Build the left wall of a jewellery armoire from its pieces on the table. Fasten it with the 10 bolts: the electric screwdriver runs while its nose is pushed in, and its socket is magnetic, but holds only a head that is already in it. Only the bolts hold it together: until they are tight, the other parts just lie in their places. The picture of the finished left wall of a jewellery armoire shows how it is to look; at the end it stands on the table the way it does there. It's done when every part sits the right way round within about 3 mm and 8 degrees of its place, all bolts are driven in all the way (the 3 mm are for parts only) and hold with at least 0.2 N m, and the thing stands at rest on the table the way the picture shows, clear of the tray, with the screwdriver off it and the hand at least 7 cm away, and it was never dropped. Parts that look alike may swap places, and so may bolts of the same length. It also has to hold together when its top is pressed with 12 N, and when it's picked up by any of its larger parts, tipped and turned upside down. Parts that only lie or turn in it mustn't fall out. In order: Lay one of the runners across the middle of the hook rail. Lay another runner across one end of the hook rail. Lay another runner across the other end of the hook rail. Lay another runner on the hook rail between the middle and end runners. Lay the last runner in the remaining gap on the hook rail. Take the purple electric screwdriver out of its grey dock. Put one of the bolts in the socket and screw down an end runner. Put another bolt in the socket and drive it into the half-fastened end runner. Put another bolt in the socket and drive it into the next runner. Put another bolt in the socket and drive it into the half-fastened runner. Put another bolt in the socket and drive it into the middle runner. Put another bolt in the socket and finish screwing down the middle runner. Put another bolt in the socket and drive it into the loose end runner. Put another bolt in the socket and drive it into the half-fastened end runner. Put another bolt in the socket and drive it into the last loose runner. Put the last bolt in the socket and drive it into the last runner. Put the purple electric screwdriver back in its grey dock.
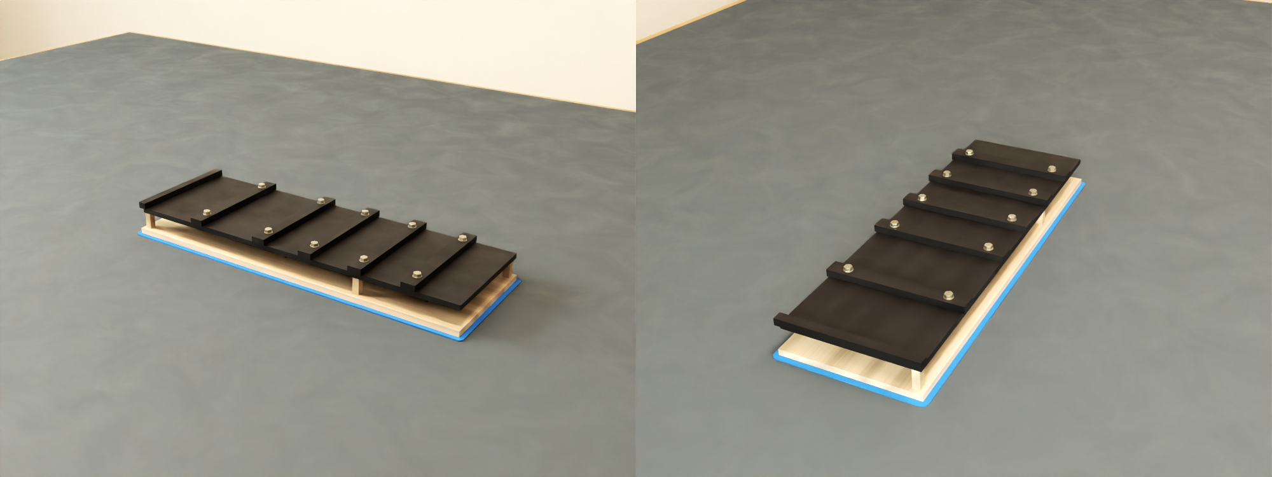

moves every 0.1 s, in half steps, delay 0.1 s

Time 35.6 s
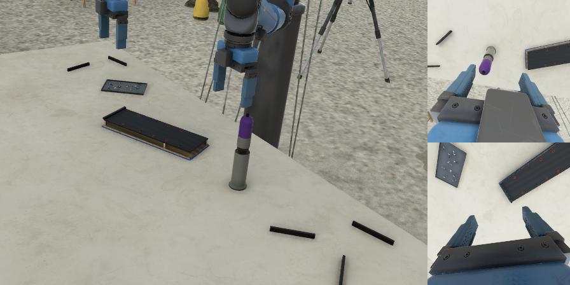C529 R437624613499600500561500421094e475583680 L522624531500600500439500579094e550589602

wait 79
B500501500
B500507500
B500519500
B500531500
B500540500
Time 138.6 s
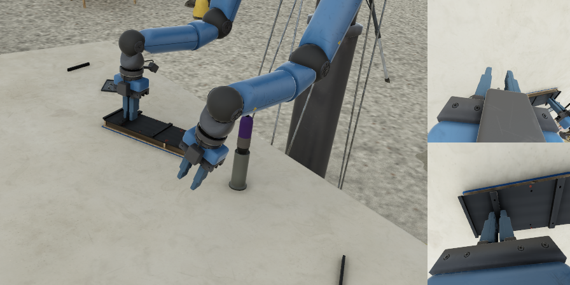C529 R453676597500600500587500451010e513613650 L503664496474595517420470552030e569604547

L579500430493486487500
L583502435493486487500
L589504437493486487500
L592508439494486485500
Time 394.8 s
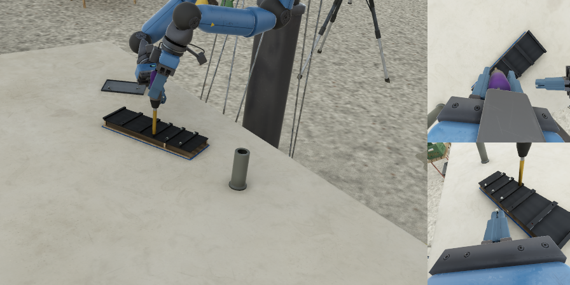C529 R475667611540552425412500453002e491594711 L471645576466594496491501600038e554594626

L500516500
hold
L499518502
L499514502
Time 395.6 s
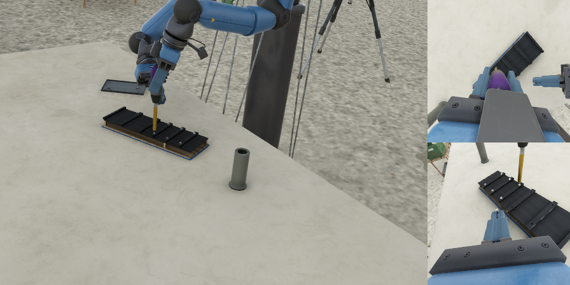C529 R475667611540552425412500453002e491594711 L471640575466594496491501600037e554594626

hold
hold
hold
hold
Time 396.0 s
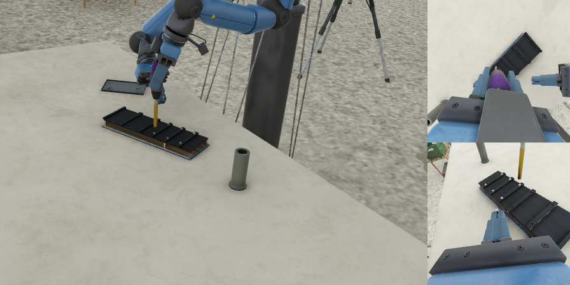C529 R475667611540552425412500453002e491594711 L471638576466594496491501600038e554594626

hold
hold
hold
L500492513500494500500
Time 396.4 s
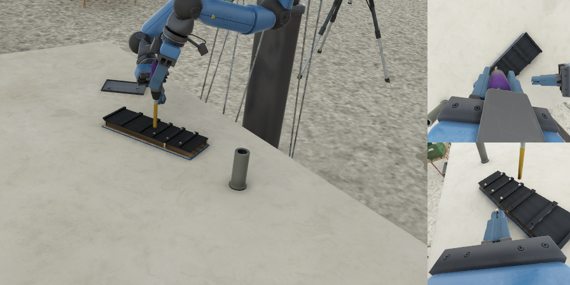C529 R475667611540552425412500453002e491594711 L471638575466594496491501600037e554594626

L498482529500486500500
L498468549500476500500
L500454568500466500500
L506452578500464500500
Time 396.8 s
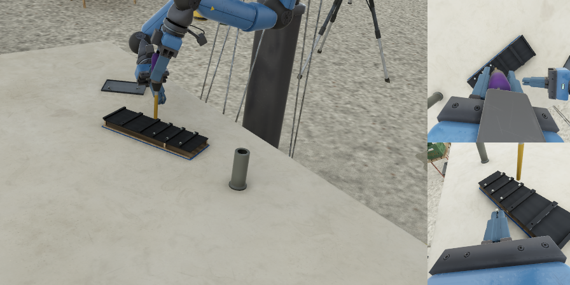C529 R475667611540552425412500453002e491594711 L471633583467594492478501597038e556594629

L509458580502466501500
L509470573502472501500
L508486565500484500500
L504496556500494500500
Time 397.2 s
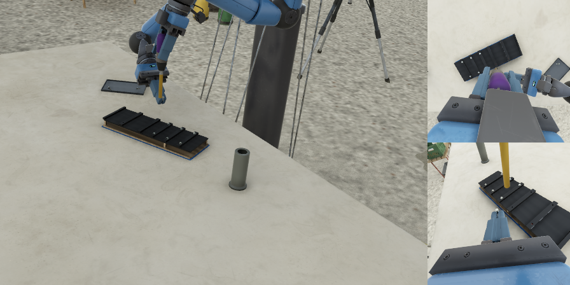C529 R475667611540552425412500453002e491594711 L472626600469594484455501590038e562595633

L500500548
L500500533
hold
hold
